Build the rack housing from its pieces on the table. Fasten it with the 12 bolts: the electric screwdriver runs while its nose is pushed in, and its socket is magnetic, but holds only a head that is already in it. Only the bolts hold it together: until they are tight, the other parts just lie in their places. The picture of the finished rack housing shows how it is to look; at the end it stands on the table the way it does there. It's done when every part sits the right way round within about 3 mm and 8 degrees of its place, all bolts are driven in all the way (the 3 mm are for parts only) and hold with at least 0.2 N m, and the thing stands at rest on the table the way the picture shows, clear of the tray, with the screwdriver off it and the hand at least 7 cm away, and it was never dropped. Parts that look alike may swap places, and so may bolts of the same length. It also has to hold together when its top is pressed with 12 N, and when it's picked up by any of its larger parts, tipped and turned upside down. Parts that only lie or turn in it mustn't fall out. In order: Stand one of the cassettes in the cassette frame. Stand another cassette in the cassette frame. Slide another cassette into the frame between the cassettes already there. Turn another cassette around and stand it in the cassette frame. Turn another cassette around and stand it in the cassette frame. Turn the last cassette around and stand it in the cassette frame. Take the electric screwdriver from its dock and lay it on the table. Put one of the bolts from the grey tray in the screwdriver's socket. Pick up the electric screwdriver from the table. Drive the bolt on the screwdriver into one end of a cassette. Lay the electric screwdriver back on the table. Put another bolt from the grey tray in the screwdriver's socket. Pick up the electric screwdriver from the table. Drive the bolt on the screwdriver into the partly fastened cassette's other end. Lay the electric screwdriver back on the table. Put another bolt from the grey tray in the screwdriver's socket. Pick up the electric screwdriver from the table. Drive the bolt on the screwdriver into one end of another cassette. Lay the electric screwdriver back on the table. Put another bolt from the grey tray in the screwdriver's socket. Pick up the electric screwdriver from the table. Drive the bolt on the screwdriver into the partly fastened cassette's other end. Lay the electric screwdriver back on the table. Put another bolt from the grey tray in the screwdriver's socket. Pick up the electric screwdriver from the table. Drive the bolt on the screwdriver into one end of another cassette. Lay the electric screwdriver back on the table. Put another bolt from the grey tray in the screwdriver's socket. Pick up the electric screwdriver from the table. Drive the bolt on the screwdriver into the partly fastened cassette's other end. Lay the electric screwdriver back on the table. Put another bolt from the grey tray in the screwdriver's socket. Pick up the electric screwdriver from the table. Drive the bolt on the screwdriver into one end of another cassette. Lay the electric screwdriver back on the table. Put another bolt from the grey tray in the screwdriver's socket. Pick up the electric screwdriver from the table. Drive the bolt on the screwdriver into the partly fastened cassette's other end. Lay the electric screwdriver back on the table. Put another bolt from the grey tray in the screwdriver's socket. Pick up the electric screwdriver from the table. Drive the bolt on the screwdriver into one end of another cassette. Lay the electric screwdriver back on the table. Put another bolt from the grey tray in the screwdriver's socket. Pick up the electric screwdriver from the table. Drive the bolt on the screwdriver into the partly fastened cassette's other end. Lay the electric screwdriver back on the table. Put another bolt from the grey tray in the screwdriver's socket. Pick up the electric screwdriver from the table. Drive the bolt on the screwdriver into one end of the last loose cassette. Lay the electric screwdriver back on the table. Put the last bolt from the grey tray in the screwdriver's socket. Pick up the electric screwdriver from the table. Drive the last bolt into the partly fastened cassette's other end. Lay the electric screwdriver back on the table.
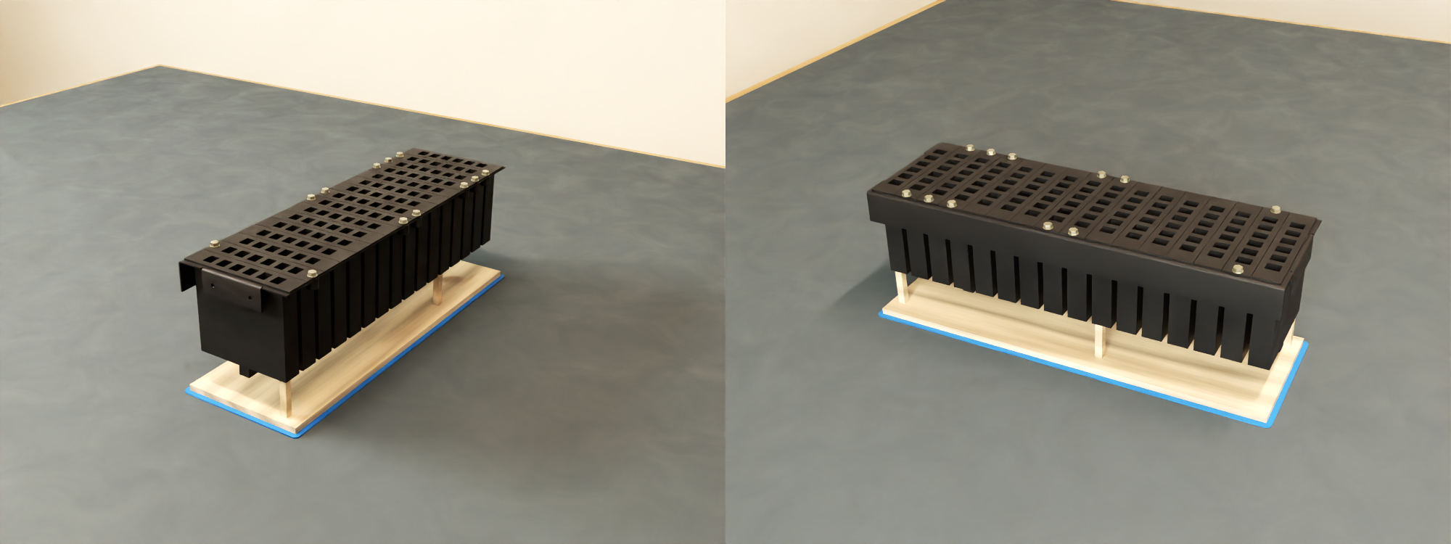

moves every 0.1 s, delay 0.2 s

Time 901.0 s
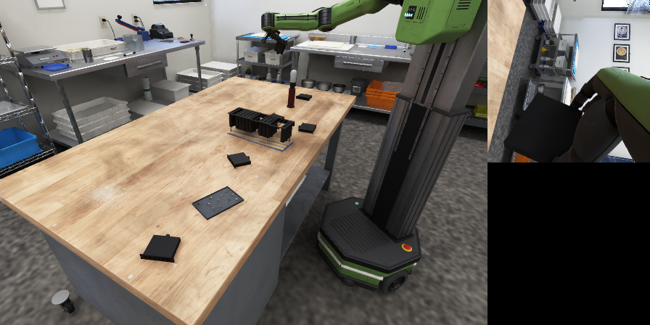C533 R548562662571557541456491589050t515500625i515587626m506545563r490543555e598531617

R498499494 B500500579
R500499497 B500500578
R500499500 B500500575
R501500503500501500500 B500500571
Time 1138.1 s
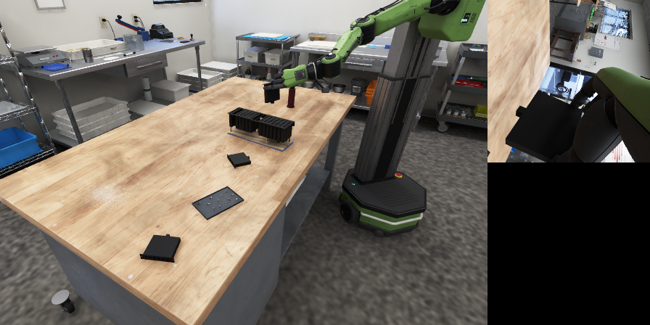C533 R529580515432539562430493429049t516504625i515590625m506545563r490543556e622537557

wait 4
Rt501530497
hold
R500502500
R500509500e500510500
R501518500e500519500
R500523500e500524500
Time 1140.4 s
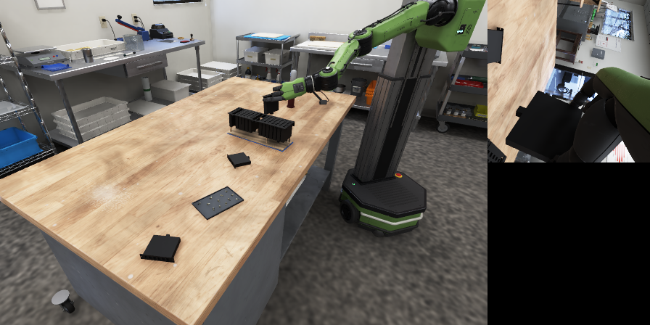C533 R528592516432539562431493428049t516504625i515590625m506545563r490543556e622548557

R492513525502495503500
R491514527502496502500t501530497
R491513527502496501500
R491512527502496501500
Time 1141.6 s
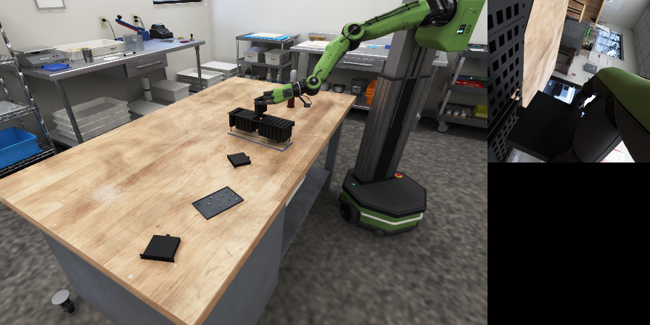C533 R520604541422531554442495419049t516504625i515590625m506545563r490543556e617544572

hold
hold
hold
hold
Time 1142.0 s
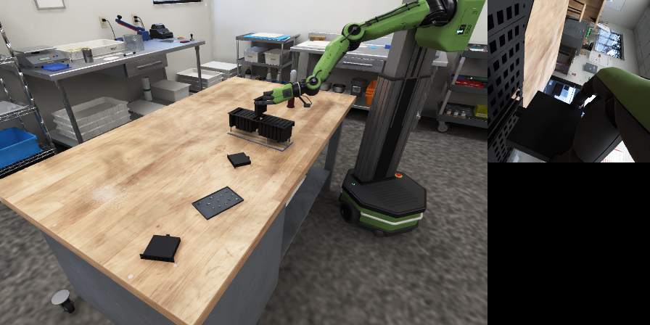C533 R520604541422531554442495419049t515504625i515590625m506545563r490543556e617544572

hold
hold
Rt501530497
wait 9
R501501501500499500500
R502504502499499500500
R501505502498499499500
R500505502498499498500
R499504502498499497500
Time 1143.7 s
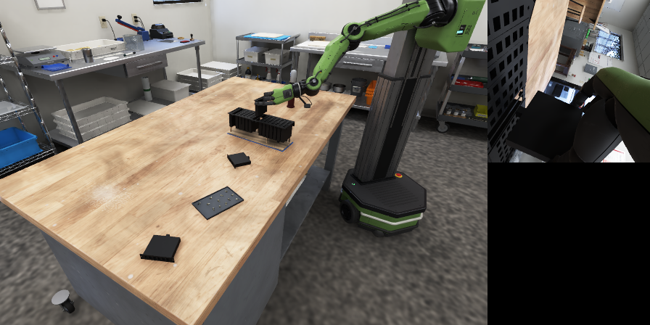C533 R520605541422532553442495418049t515504625i515590625m506545563r490543556e617544573

R499504502t502530497
R499503502499500498500
R500504501499500498500
R500504501499500498500
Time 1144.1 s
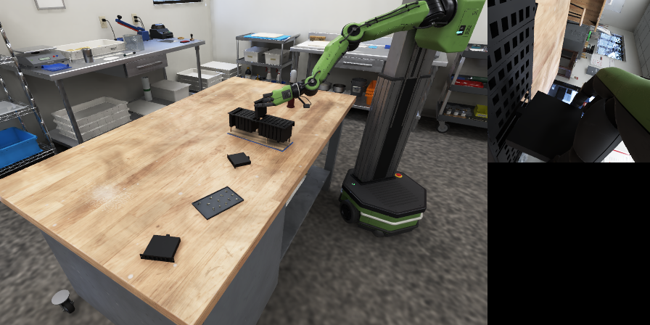C533 R520607542422535552443495418049t516504625i515590625m506545563r490543556e617544573

hold
R501500500499500499500
R502500500497500499500t501530497
R502500502495500499500
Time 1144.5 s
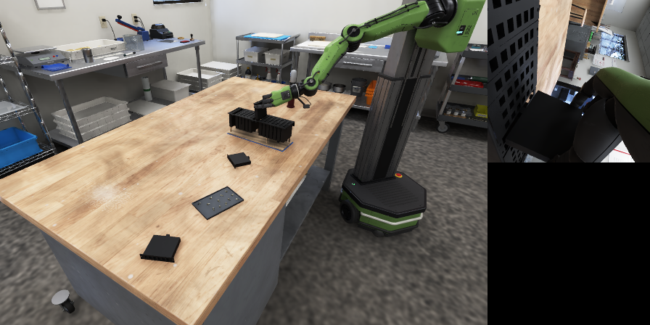C533 R520609542423538551443495418049t516504625i515590625m506545563r490543556e617546573

R501500504495500499500
R501500504495500499500
R500500502
R500500501499500499500
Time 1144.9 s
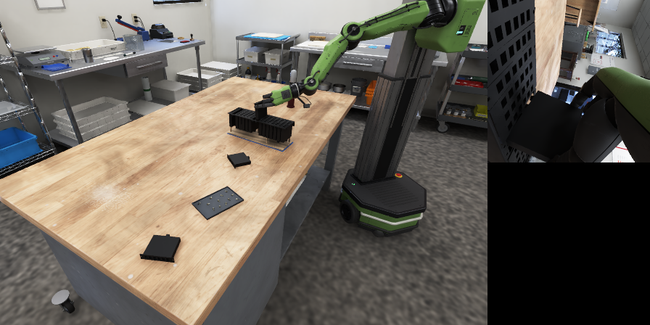C533 R520609543423542548443490418049t516504625i515590625m506545563r490543556e617544574

R499500502
R498500503
R499500503500500499500
R500500502
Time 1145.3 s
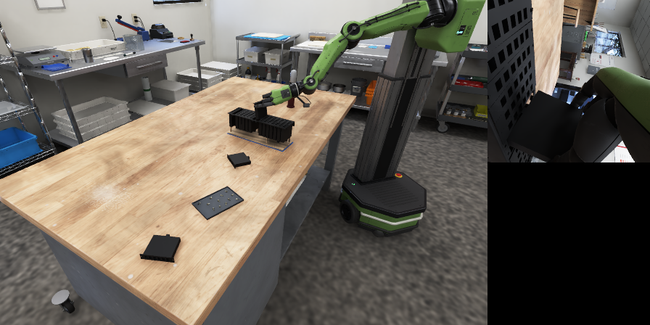C533 R520609543423543547443489418049t516504625i515590625m506545563r490543556e616543574

R500500502500500499500
R501501501
R503501499t499530498
R505500498500500500500
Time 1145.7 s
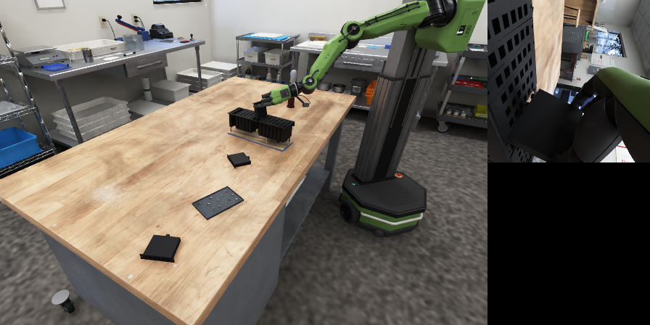C533 R519610544424544547443489418048t517504625i515590625m506545563r490543556e616543575

R505499498501500501500
R505500498
R506500497501501501500t499530497
R505500498
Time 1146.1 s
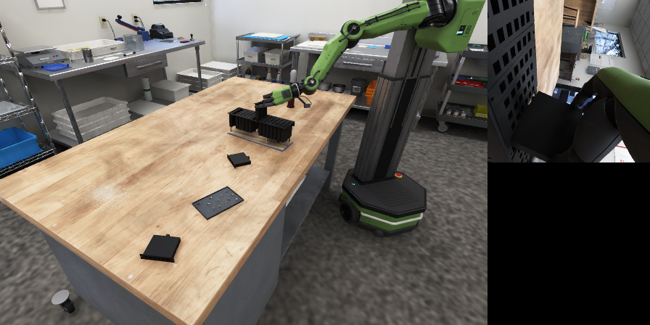C533 R521610543423543547444489418048t516504625i515590625m506545563r490543556e616542574

R504501499501500500500
R502501500
R501501501500501499500
R501502501500500498500
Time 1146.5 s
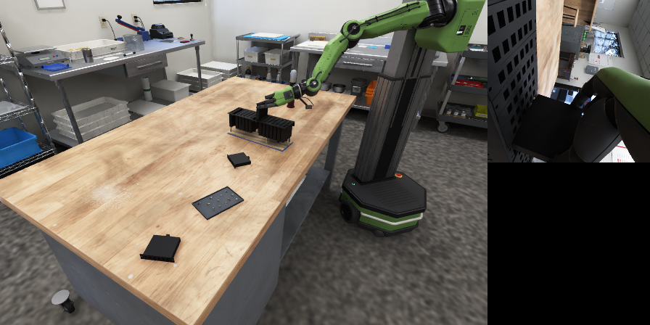C533 R523610542423542548443488418048t516504625i515590625m506545563r490543556e616542574

R501502501500499498500
R500503501500500499500
R500504501501501500500t499529497
R500505500502500499500
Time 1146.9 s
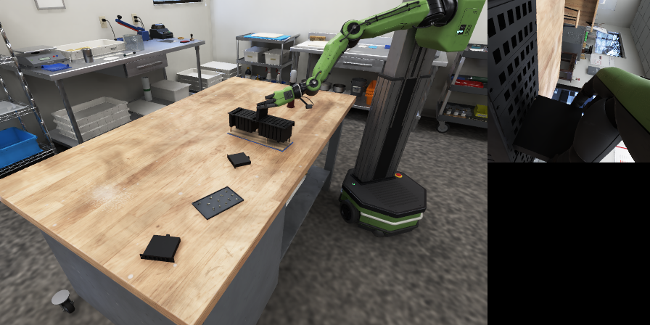C533 R523610542423543547444489418048t516504625i514590625m506545563r490543556e616542574

R500505499503499499500
R499504499504499499500
R498505498505500499500
R498505498505500499500
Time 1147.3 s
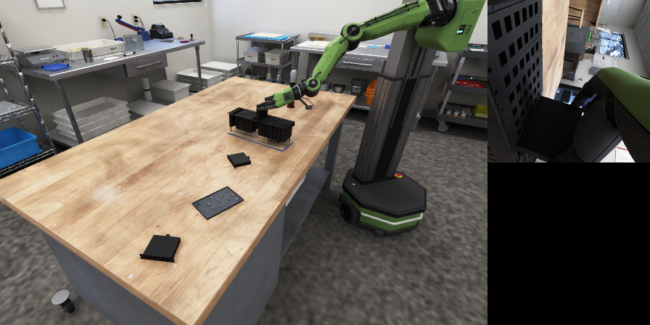C533 R522612541424543549443492418048t515505625i514590625m506545563r490543556e617544574

R499506498504500498500
R499505499
R500503500501500499500
R500501500
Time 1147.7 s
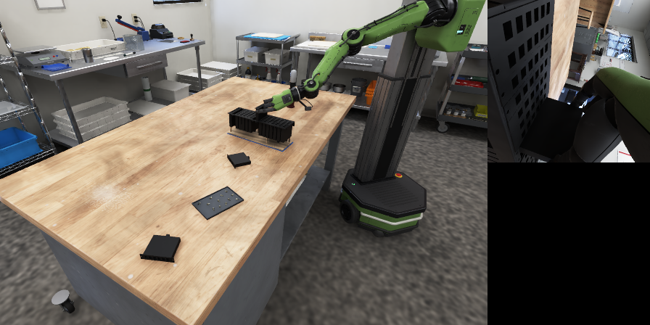C533 R522614540425541552443499418048t515505625i515590625m506545563r490543556e619549573

Rt501529497
hold
hold
R501502500
R501504500
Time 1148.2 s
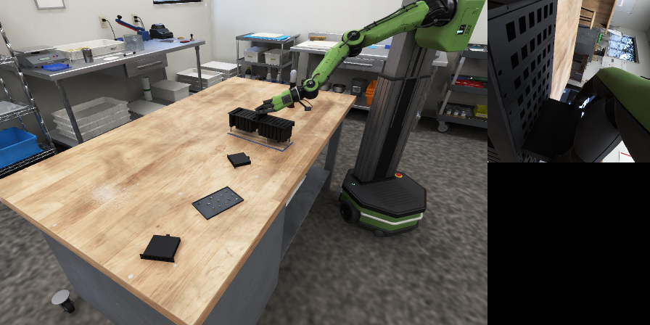C533 R521614540425542552443500418048t514504625i515590625m506545563r490543556e619551572

R500506500
R500508500
R500510500
R500510500
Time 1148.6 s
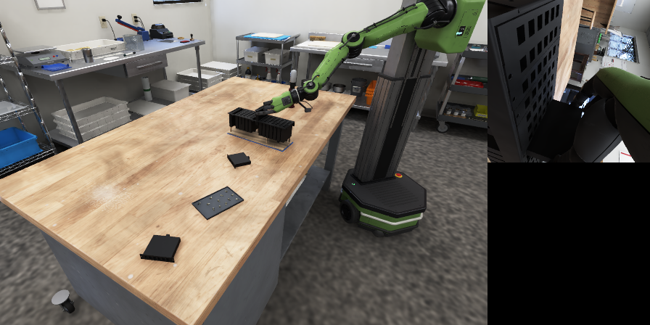C533 R521616540425542552443499418048t514504625i515590625m506545563r490543556e619552572

R501509500
R501508500t502529497
R501506500
hold
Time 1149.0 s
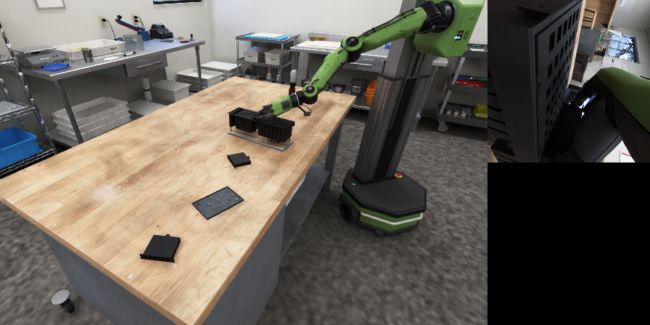C533 R521620540425541552443499418048t514504625i515590625m506545563r490543556e619556572

R501501500
hold
hold
hold
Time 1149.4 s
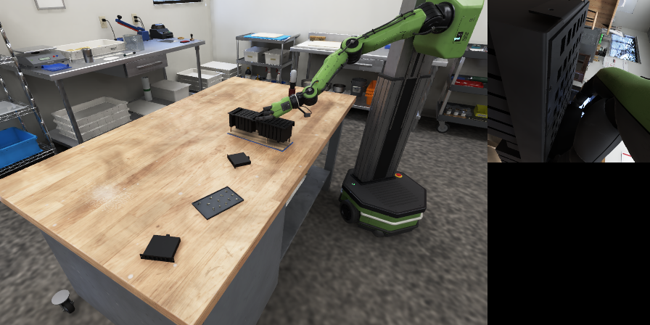C533 R521622540426542552443500418048t515505625i515590625m506545563r490543556e619558572

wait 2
Rt502526498i502472498
R500500500t501512500i501487500
Rt500499500i500501500
Rt500498500i500502500
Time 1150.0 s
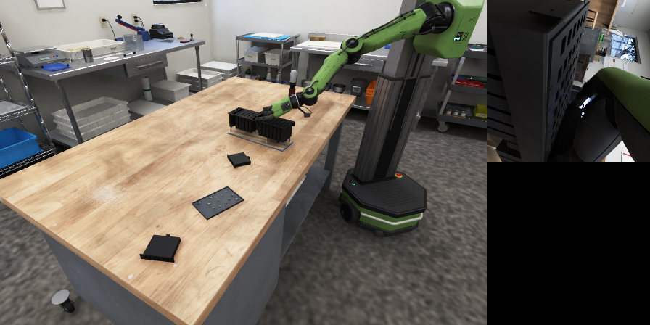C533 R521622540426542552442500418048t515504625i515590625m506545563r490543556e619558572

R500499500t500497500i500503500
R501500499t499497500i500503500
R503500499t499496500i500504500m500499504r500499503
R504500498t499496500m500498507r500499505
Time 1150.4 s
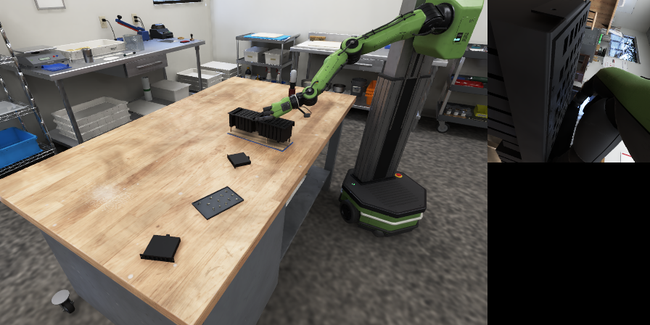C533 R521622540425542552443500418053t516501625i515594625m506545563r490543556e619558572

R504500498t499497500m500498507r500499505
R503500498i499501500m500500506r500499505
R504500498m500501505r500499505
R504500497500500501500i499500500r500499504
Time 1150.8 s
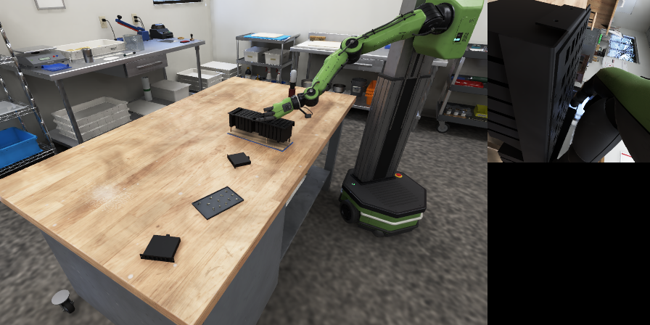C533 R523622540425541552443499418059t515496625i515598625m506543570r490542561e619558573

R504499498t501502501i500496501m500500501r500499502
R504498498501500501500i500497501
R504496498502500502500t500499500i500500501
R503493498502500503500t500493498i500508498m500500501
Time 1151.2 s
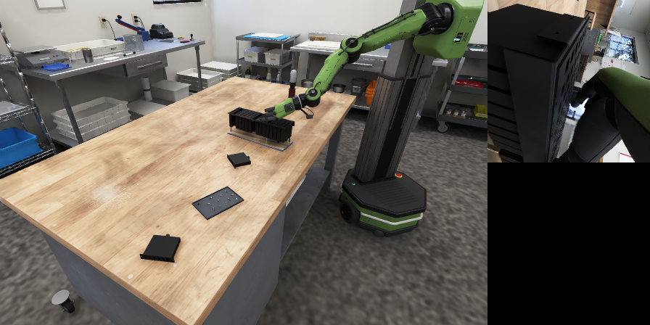C533 R524622539425541552443499418059t515496625i515596626m506543574r490540566e619557573

R502491499502500504500t500492498i500508498
R501488499503500504500
R500487499503500505500
R500490500503500504500
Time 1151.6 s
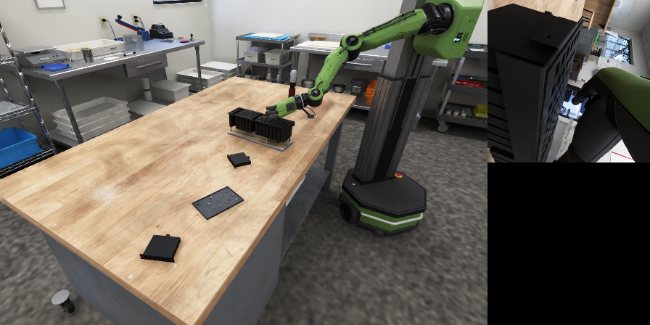C533 R525619538423535553443499418068t515490624i515604624m506543574r490540566e618555573

R500496500
hold
R500500500
hold
hold
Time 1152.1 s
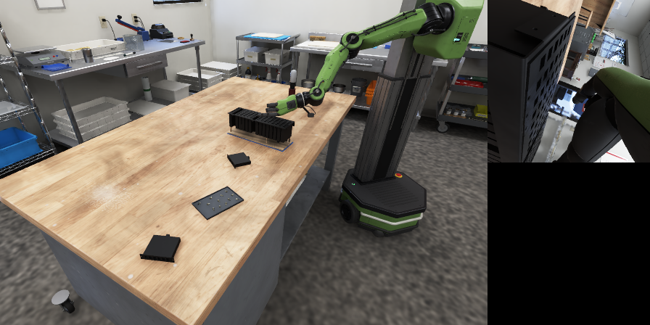C533 R525615538422530554443500418070t515489623i515605624m506543574r490540566e617553572

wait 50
Rt500502501i500498501
R502498495500501501500
R505495489500503502500
R507491483500505502500
R509488480500507502500
R511486478500508501500
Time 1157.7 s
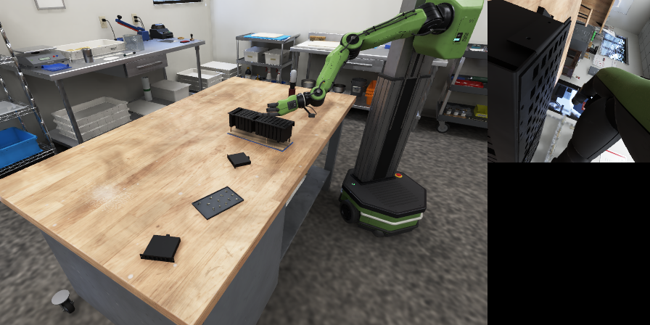C533 R526614536422530556441499419067t515491624i515603625m506543574r490540566e618554571

R512485479501508500500
R513486480502508498500
R515486482502508497500
R514487484501508496500
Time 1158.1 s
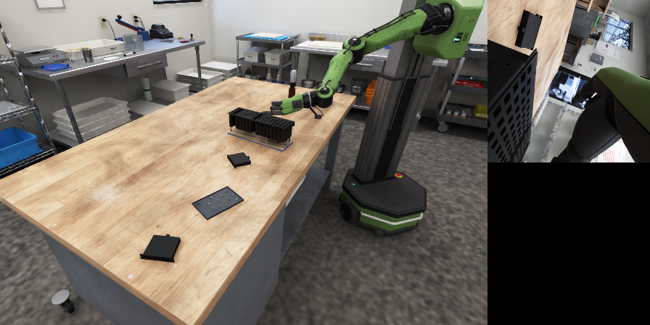C533 R530609527429528564433498426067t515491624i515603625m506543574r490540566e620557565

R513489487501506496500
R510491491501505497500
R507494494501503498500
R504496497
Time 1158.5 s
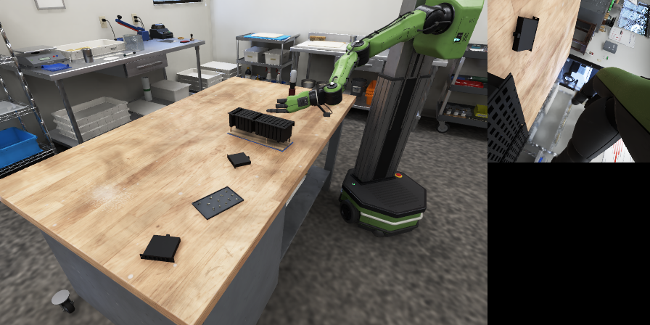C533 R536604520438531572425504434067t515491624i515603625m506543574r490540566e622559558

R502499499500501500500
hold
hold
hold
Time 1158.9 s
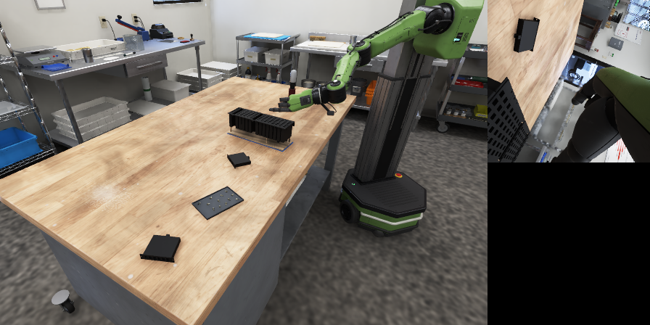C533 R538602519441532574423506437067t515491624i515603625m506543574r490540566e623559557

R500498500
R500493500
R500486500e500487500
R501480500e500479500
R501475501e500474500
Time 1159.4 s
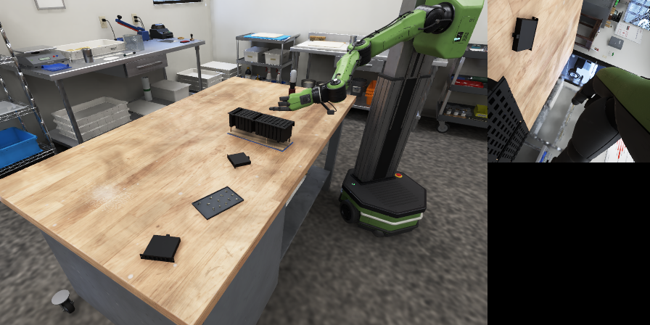C533 R538600519441531575423506437067t515491624i515603625m506543574r490540566e623558557

R501471501e500470500
R500467500e500466500
R501466500e501463500
R501467501e501461501
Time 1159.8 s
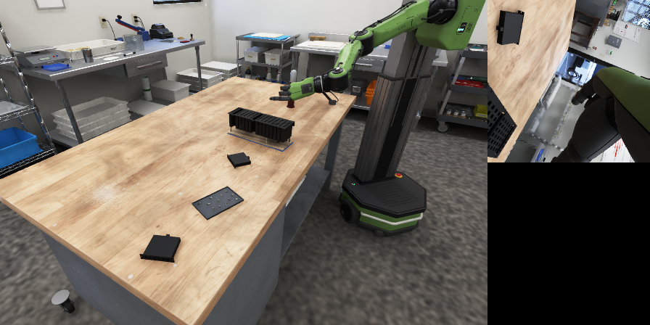C533 R538589519442531575422505437067t515491624i515603625m506543574r490540566e623548556

R502470502e502461502
R502474503e502463502
R502480503e502467503
R501486503e503473503
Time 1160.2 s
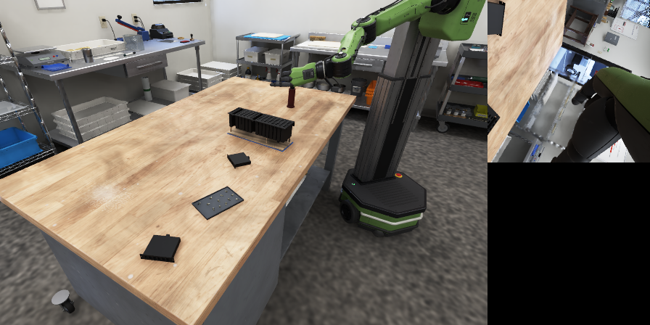C533 R538575518442529576421505438067t515491624i515603625m506543574r490540566e622537556

Re502482502
hold
hold
hold
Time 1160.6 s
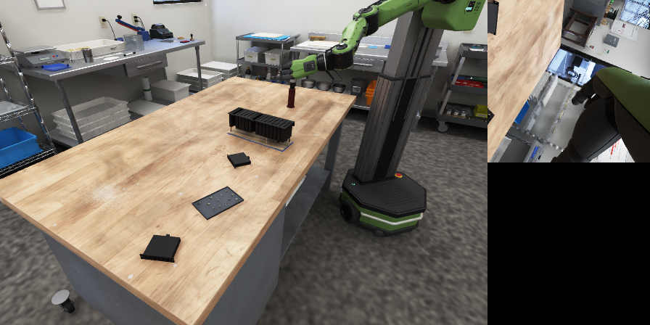C533 R538570519442531575422506437067t515491624i515603625m506543574r490540566e623528556

R500498499
hold
R500499501 B500500497
R497499505500501500500 B500500490
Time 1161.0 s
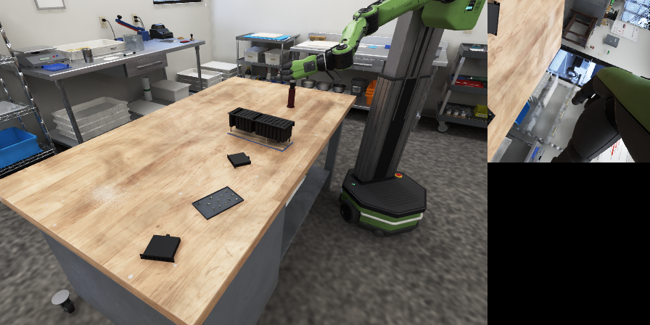C533 R538571519442531575423506437067t515491624i515603625m506543574r490540566e623528557

R491501513500503500500 B500500478
R485502523501504500500 B500500466
R482503530501505500500 B500500455
R483502532500506501500 B500500447
